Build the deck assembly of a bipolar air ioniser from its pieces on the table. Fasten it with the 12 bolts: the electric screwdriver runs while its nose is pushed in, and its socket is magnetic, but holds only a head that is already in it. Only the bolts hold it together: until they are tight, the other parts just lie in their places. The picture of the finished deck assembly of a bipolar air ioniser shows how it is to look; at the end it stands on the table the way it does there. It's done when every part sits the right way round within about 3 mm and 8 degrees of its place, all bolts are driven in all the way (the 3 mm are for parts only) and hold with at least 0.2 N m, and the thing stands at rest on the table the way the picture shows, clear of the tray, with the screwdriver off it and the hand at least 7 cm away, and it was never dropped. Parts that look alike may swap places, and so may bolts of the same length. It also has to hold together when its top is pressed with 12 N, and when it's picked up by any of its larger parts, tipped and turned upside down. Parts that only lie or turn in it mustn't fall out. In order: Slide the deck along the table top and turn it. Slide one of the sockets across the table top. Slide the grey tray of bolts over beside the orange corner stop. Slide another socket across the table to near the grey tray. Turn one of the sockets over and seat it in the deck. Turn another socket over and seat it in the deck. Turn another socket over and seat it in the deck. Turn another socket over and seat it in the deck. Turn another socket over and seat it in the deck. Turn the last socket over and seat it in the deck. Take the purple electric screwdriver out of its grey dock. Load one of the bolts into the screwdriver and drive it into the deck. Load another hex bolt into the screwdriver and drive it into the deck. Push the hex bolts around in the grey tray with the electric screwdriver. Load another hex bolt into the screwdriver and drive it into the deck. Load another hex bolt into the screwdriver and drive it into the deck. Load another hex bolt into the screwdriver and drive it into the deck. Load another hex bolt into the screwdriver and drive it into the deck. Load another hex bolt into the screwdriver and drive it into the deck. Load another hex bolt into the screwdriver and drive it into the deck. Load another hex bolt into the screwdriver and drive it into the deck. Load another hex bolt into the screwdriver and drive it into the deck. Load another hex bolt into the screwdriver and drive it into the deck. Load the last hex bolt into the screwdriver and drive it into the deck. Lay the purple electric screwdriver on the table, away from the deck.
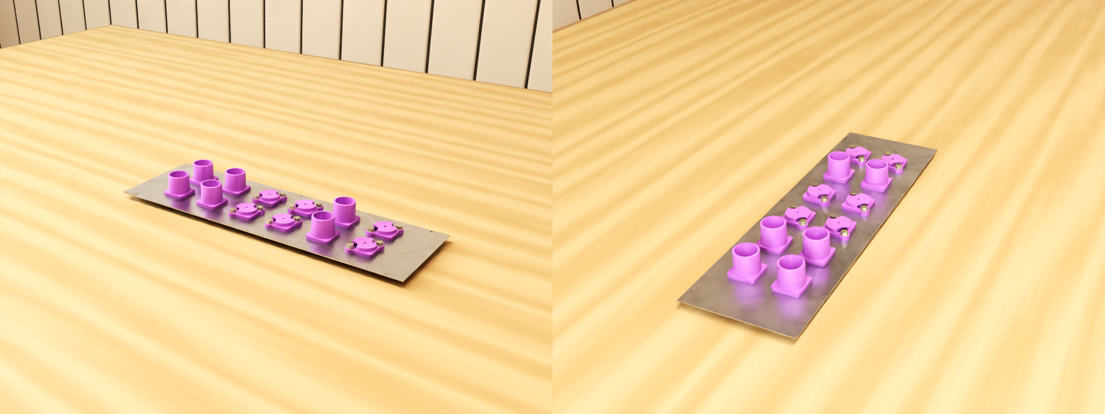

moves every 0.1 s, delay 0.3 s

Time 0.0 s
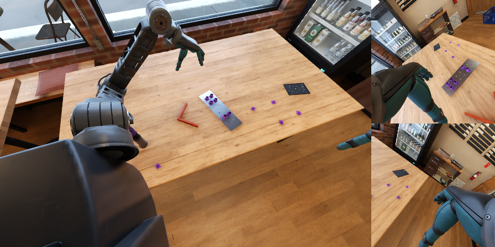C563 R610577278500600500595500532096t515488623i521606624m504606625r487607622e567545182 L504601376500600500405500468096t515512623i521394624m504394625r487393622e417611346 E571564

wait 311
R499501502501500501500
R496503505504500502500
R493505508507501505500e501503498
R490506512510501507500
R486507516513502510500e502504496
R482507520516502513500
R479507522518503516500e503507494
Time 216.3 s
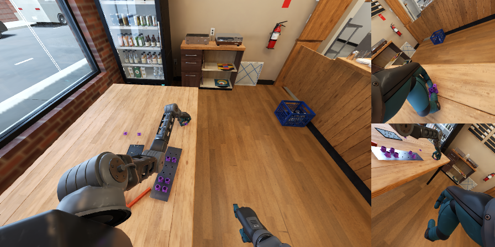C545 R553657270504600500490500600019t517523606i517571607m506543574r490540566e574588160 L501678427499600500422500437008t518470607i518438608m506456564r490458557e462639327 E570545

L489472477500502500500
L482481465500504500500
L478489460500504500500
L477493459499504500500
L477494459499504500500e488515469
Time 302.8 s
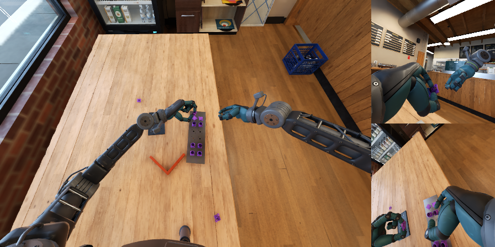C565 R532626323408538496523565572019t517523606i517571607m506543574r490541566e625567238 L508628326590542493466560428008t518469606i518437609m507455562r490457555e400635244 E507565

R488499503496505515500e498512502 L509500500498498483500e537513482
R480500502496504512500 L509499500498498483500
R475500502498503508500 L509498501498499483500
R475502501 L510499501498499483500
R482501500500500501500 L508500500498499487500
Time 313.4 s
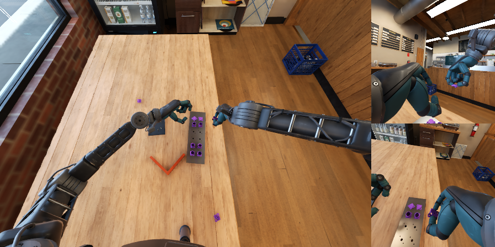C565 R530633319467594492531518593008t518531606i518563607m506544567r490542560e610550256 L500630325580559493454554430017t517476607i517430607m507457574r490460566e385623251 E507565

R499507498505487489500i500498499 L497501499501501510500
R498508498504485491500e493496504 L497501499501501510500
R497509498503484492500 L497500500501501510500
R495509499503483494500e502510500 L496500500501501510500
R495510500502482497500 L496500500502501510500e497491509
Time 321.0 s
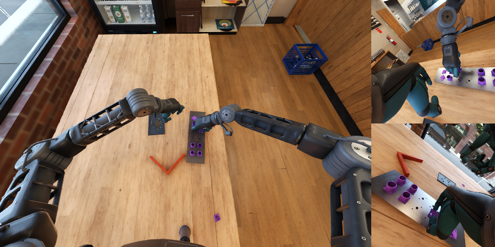C565 R517665318499600504400498504007t517532606i518563608m506544567r490542560e602580264 L481634325500600500421500438019t517477607i517429607m507457574r490460566e383604269 E507565

hold
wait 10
R500501500
R500502500
R499502500
Ri501497499
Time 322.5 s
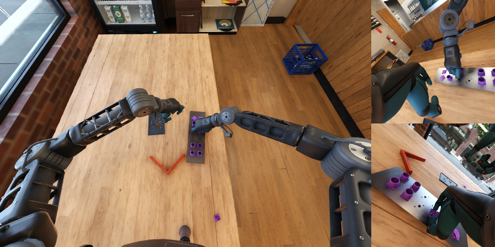C565 R517666318498600506400498503007t517532606i518563608m506544567r490542560e602581263 L481634325500600500421500438019t517477607i517429607m507457574r490460566e383604270 E507565

R500501500
R500501499
R500502500498500500500
R500502500496500501500i500498499
R500501501494500501500
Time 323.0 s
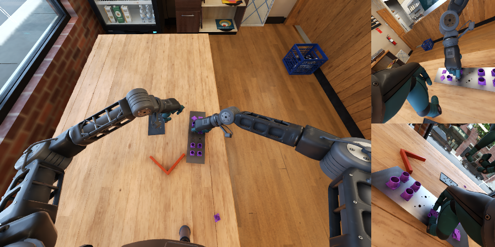C565 R517667318498600506400498503007t517531606i518563608m506544567r490542560e602581264 L481634325500600500421500438019t517477607i517429607m507457574r490460566e383604270 E507565

R500500501493500501500
R500500500494500500500
hold
hold
hold
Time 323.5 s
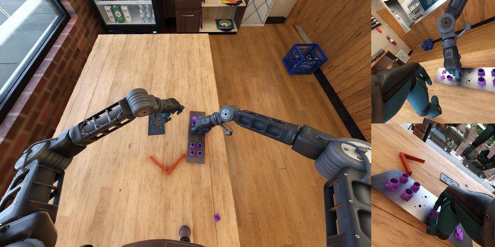C565 R517668318497600496400497503007t517531606i518563608m506544567r490542560e599583265 L481634325500600500421500438019t517477607i517429607m507457574r490460566e383604270 E507565

hold
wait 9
R499501500497500499500
R499501501494500498500
R499501501494500498500t500501500i500499500
R499500501496500499500t500499500i500501500
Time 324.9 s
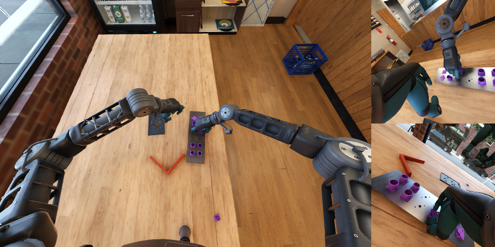C565 R517668318497600495400498503007t517531606i518563608m506544567r490542560e598584265 L481634325500600500421500438019t517477607i517429607m507457574r490460566e383604269 E507565

Rt500497501i500503500 L500500500
R500500500t500497501i500504500
Rt500498500
R500499500t500497499i499503500m500500502r500500501
R501494501t500496500i499503500m500499504r500499503
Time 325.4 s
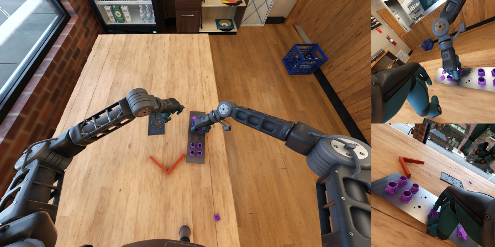C565 R517668318500599487400500503010t517529607i518564607m506544567r490542560e596584267 L481634325500600500421500438019t517477607i517429607m507457574r490460566e383604270 E507565

R501488502t500497500m500499505r500499504e502490502
R500482505t500497500i500503500m500500504r500499504
R500478507i500502500m500500503
R500484506r500500502
R500494503
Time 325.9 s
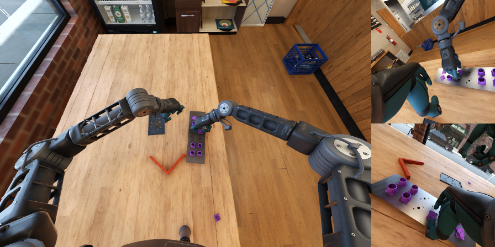C565 R517665319500599488400500503017t517524607i517569608m506543572r490541564e597581267 L481634325500600500421500438019t517477607i517429607m507457574r490460566e383604270 E507565

hold
hold
hold
hold
hold
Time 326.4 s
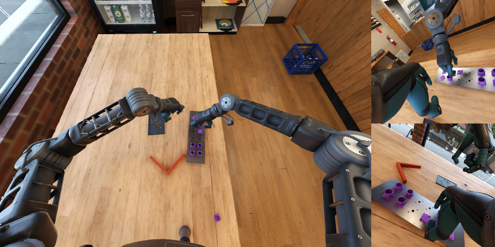C565 R520660317500599487400500503019t517523607i517571608m506543574r490540566e600580263 L485635321500600500421500439019t517477607i517429607m507457574r490460566e387605266 E507565

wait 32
R500498500
R501491500
R501483500
R500482500
R500485500
R500492500
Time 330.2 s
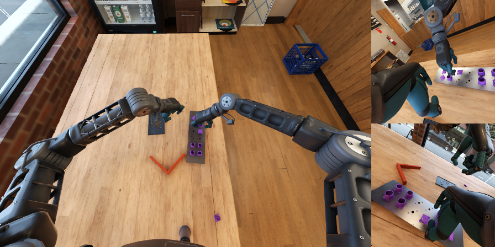C565 R520656317499599487400500503019t517523607i517571608m506543574r490540566e601578263 L485635321500600500421500439019t517477607i517429607m507457574r490460566e387605266 E507565

R500497500
hold
hold
hold
hold
B500500494
